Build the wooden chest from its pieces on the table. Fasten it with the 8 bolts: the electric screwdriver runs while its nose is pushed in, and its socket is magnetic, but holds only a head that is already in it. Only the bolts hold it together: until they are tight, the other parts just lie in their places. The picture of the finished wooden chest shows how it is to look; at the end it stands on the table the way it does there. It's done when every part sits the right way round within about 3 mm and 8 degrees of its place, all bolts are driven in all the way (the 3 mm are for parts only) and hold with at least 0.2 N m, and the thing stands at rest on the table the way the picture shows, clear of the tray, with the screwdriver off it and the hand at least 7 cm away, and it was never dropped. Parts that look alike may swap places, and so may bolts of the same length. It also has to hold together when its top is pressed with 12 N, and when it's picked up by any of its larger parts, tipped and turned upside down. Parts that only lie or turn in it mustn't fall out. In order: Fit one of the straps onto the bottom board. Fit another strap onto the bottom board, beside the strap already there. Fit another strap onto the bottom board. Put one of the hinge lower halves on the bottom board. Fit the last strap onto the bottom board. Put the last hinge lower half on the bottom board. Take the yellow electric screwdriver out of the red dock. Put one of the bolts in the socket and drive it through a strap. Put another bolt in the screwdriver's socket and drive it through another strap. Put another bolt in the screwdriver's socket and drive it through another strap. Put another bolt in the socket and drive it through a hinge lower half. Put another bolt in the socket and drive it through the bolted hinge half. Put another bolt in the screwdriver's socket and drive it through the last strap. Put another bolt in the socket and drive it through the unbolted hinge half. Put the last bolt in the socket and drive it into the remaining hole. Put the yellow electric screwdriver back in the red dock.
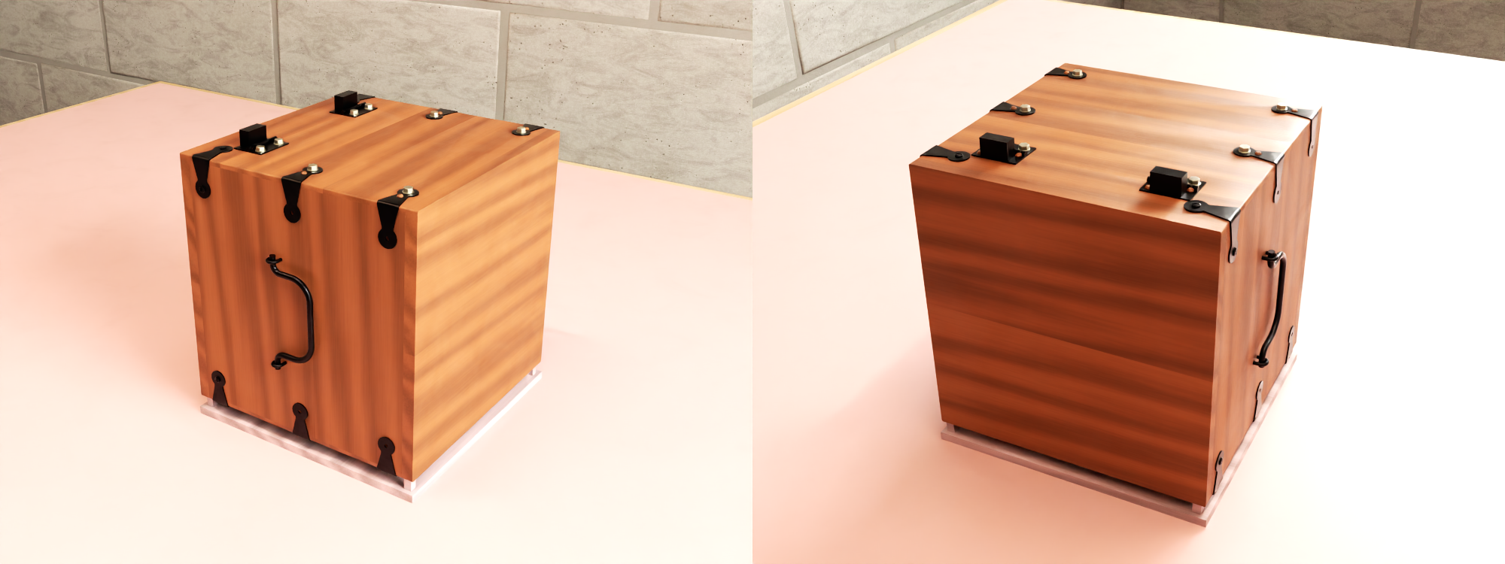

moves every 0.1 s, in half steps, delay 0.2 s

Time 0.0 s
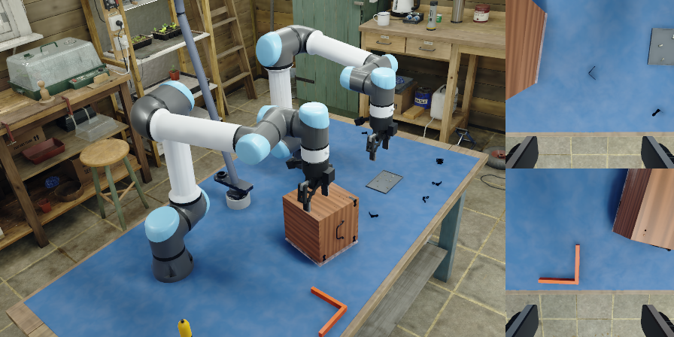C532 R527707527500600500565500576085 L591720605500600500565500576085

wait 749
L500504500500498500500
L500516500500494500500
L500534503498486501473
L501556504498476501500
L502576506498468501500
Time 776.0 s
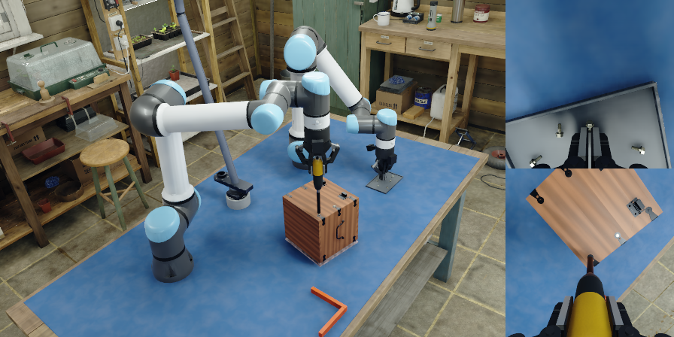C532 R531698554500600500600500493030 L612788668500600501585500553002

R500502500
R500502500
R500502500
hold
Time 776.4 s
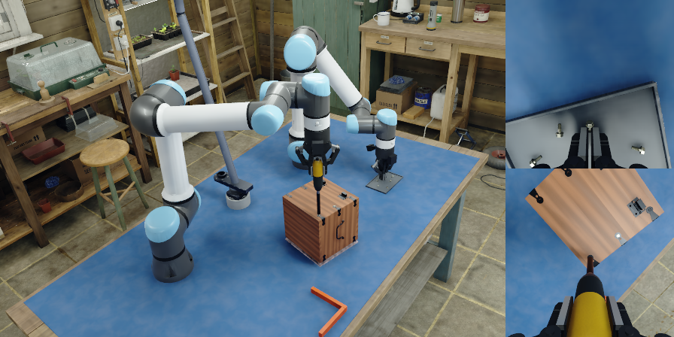C532 R531699554500600500600500493030 L612788668500600501585500553002

R500500500
R500502500
hold
hold
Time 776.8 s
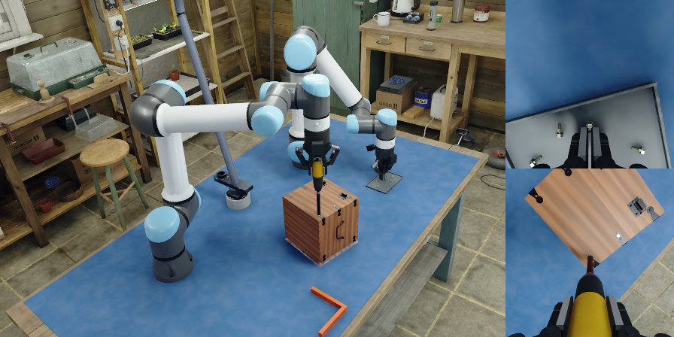C532 R531699554500600500600500493030 L612788668500600501585500553002

hold
hold
hold
hold
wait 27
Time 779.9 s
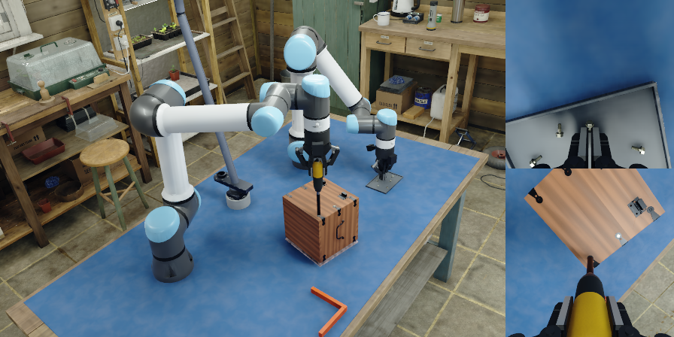C532 R531699554500600500600500493030 L612788668500600501585500553002

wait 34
R500502500
R500506500
R500510500
hold
R500508500
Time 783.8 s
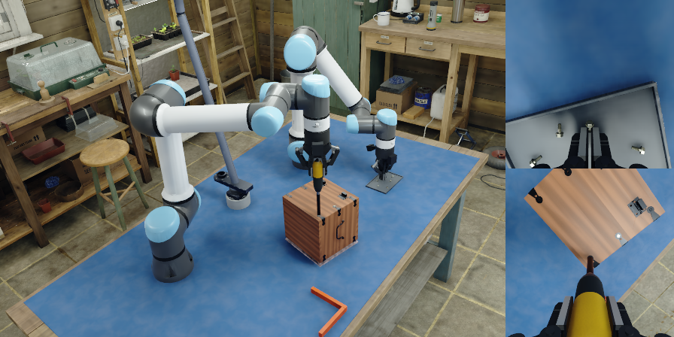C532 R531700554500600500600500493030 L612788668500600501585500553002

R500510500
hold
R500510500
hold
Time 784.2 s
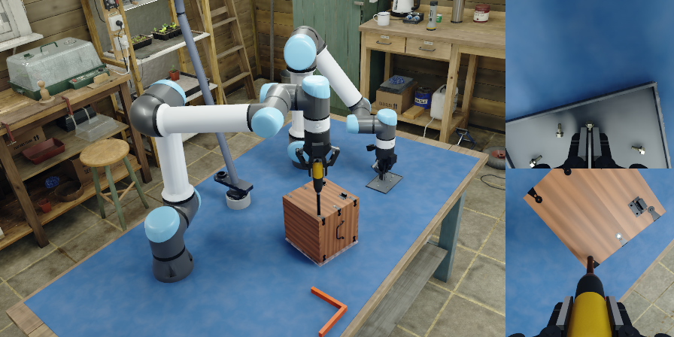C532 R531700554500600499600500493030 L612788668500600501585500553002

R500510500
R500512500
hold
hold
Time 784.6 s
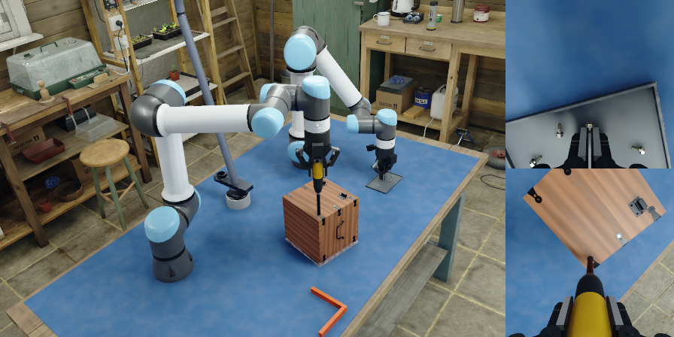C532 R531701554500600500600500493030 L612788668500600501585500553002

hold
R500512500
hold
hold
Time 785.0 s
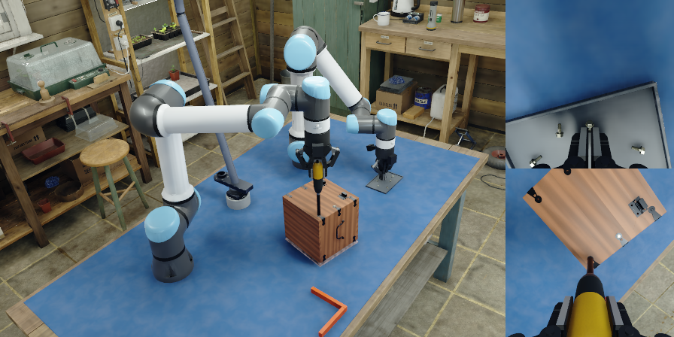C532 R531701554500600500600500493030 L612788668500600501585500553002

hold
hold
R500512500
hold
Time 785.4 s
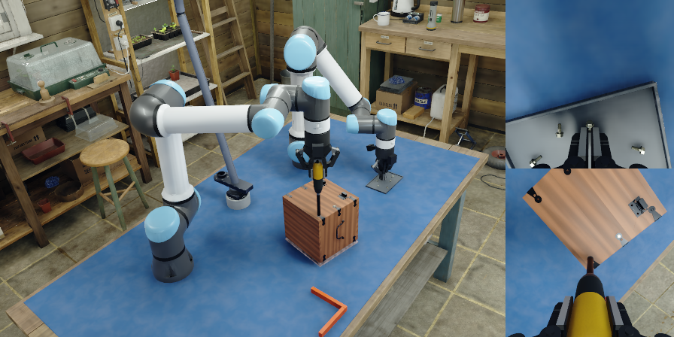C532 R531701554499600500600501493030 L612788668500600501585500553002

hold
hold
hold
R500512500
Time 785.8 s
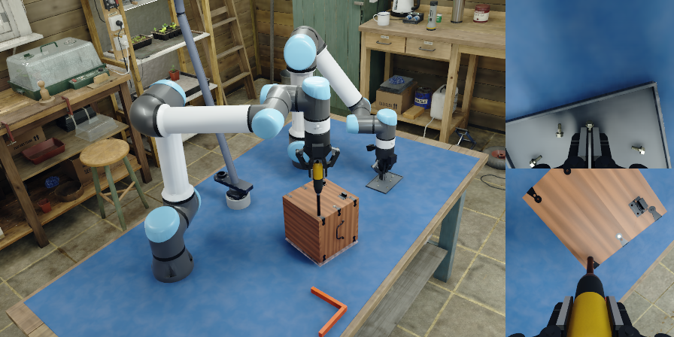C532 R531701554499600500600501493030 L612788668500600501585500553002

hold
hold
hold
hold
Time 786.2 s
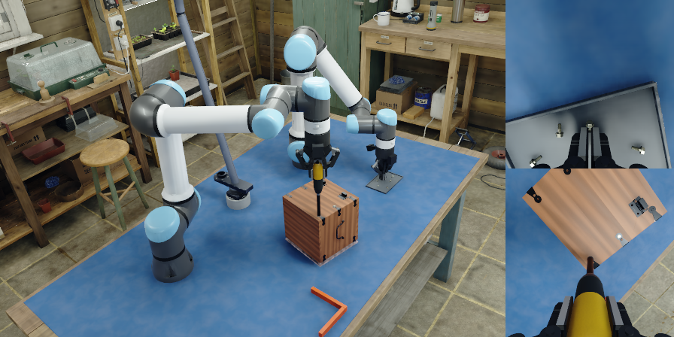C532 R531701554499600500600501493030 L612788668500600501585500553002

R500512500
hold
hold
hold
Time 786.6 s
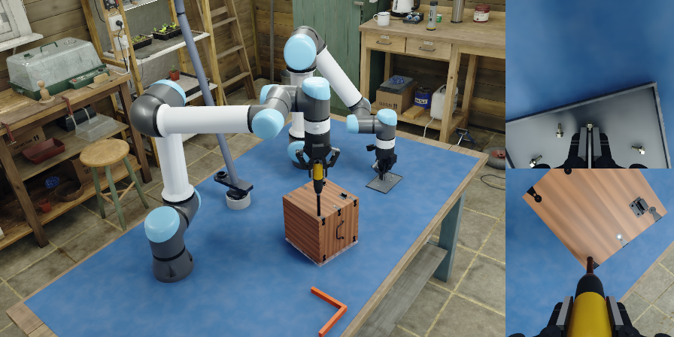C532 R531701554500600500600500494030 L612788668500600501585500553002

hold
hold
hold
hold
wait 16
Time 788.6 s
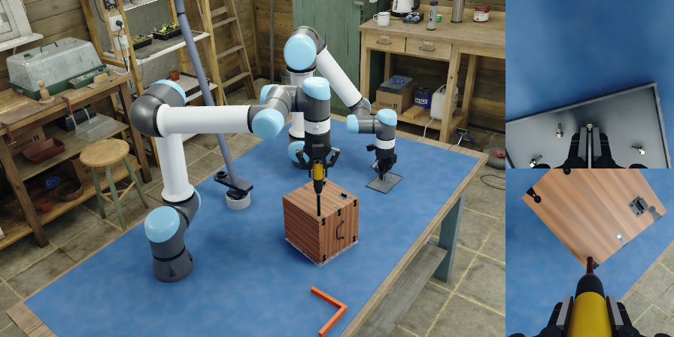C532 R531701554500600500600500493030 L612788668500600501585500553002

hold
hold
hold
hold
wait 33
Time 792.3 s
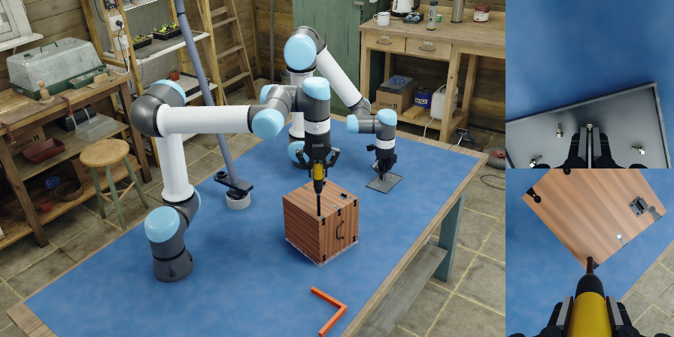C532 R531701554500600500600500493030 L612788668500600501585500553002

hold
hold
hold
hold
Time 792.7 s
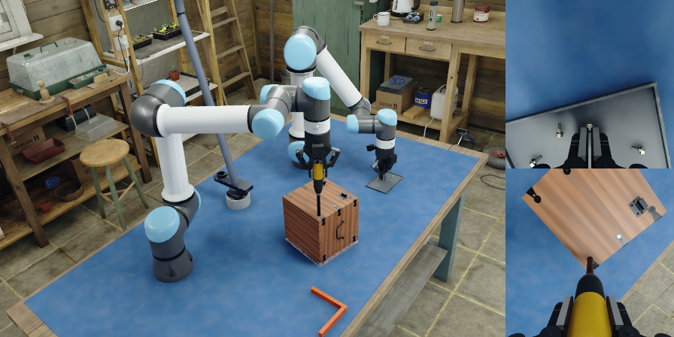C532 R531701554500600500600500493030 L612788668500600501585500553002

hold
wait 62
R500506500 L500494500
R500498500 L500488500
R500494500 L496472495501496504500
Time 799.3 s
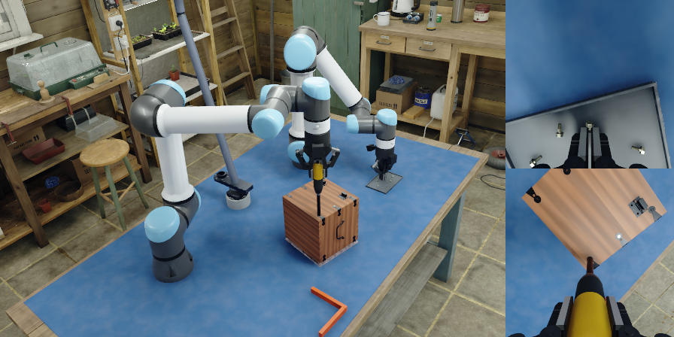C532 R531701554500600500600500493030 L612788668500600501585500553002

R500490500 L493454490500492510500
R501480502 L487432483502488519500
R502466506 L479416476502482526500
R507460520 L472408466504478532500
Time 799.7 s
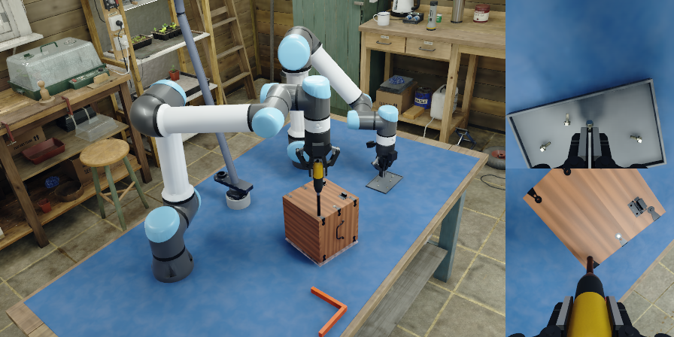C532 R531700554499600500600501493030 L611782667497600501583502555002

R514458537 L464408457504476535500
R522460559 L461412449506474538500
R530464578 L459416443509474538500
R533468588501500502500 L453424438509476538500
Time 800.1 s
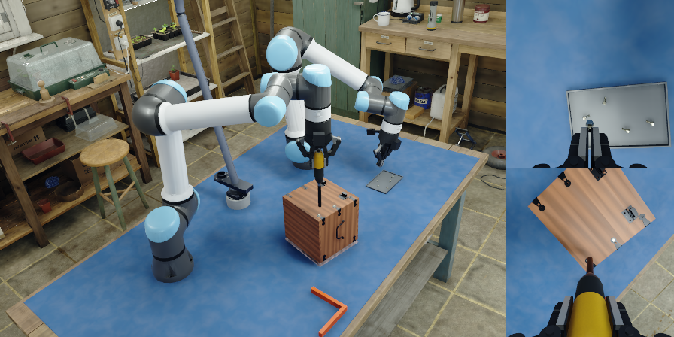C532 R533692559500600499600500493030 L605764660477597501572516567002

R532466591 L446430433509476538500
R530470582 L442438428512476539500
R527474575 L442444424515478539500
R519482554 L441452419515478539500
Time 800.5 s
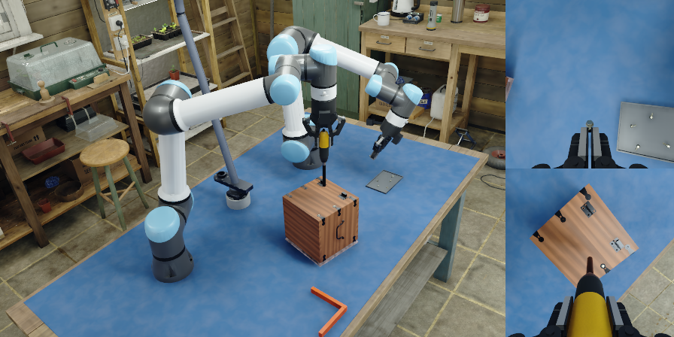C532 R540685577499600499600501493030 L595747647453588502553526580002

R513488533 L440460418516478538500
R507494515 L438466416516480538500
L438472416519482538500
L436474413519482538500
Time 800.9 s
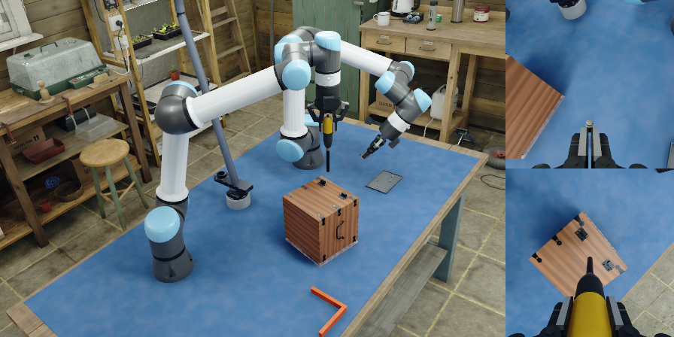C532 R544680589499600499600501493030 L582736630432573502532527591002

L436478413521482537500
L436482413521484537500
R500498500 L437486412524486537500
L440488418522488536500
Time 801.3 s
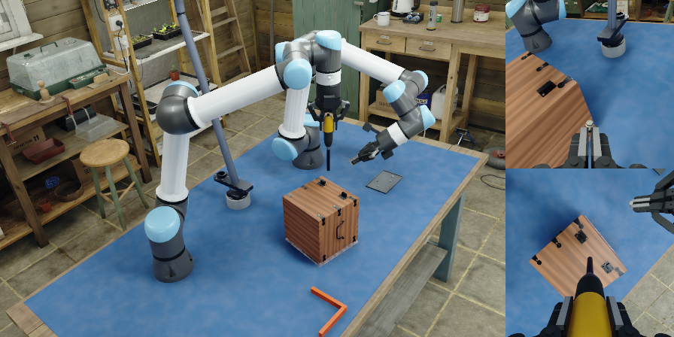C532 R544680590499600500600501493030 L568730612416554503515518597002

L440490428519490531500
L446492446515492523500
L455494464509494516500
L471496482504496509500
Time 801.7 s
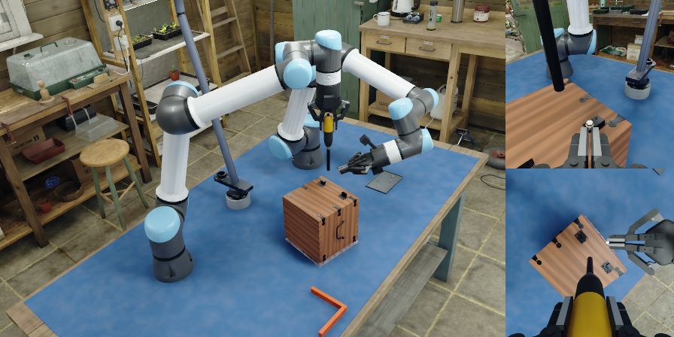C532 R544680590499600500600501493030 L555727595405532502504504600002

L481498495
hold
L497500500
hold
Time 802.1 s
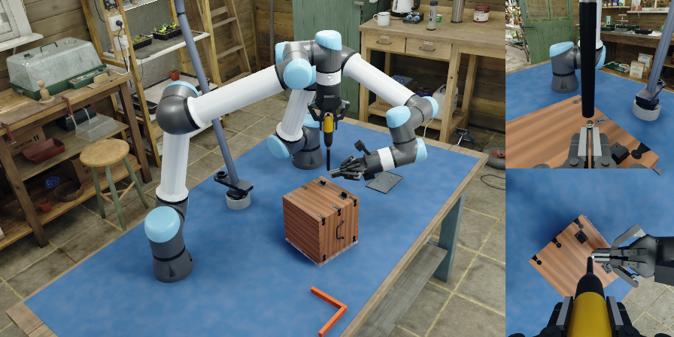C532 R544680590499600500600501493030 L548726590403524501501500600002

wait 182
R500500500500498500500
R502502499500496500500
R503504500500496500500
R503504500500496500500
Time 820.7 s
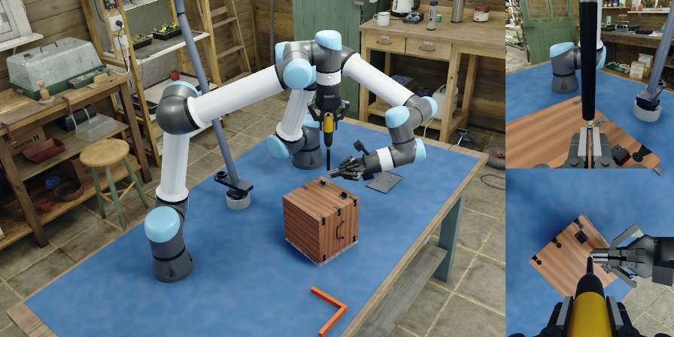C532 R544680590499600500600501494030 L548726590403524501501500600002

R501502502500496500500
R500502500500496500500
R500502500500496500500
R500504500500496500500
